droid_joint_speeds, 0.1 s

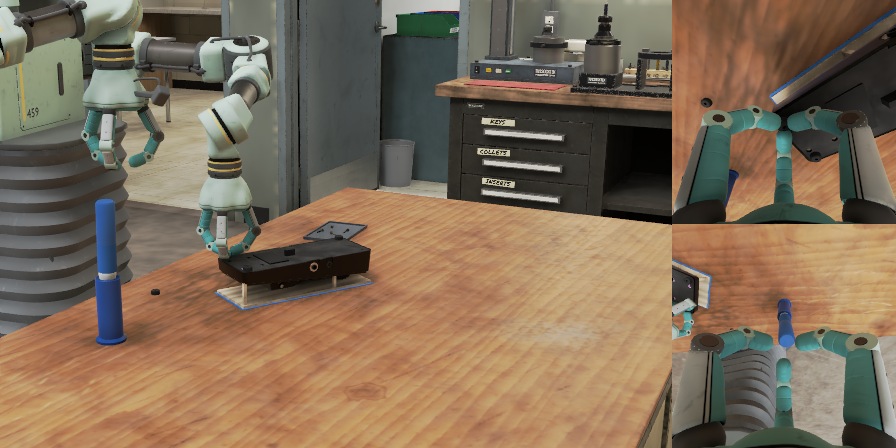R joints 102 57 -83 115 -123 128 -31, 422 -288 284, 0 0 -100, -71 -70 0, 28, tips 0 -22 133, 19 11 132, -19 11 132. L joints 90 10 -108 93 -116 85 104, 470 -13 71, 0 -1 -100, 71 71 0, 10, tips 0 13 131, 12 -6 131, -11 -6 131. Torso joints 341. Base. Camera 1161 -1546 576, -29 92 -26, 95 30 0

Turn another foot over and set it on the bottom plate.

[0.00, 0.00, 0.00, 0.00, 0.00, 0.00, 0.00, 0.80, 0.000, 0.000, 0.000, 0.000, 0.000, 0.000, 0.000, 0.000, 0.000, -0.01, -0.01, 0.00, -0.01, -0.01, -0.01, 0.01, 1.00, 0.000, 0.019, 0.013, 0.014, -0.016, 0.018, -0.020, -0.010, 0.015, 0.000, 0.000, 0.000, 0.00]
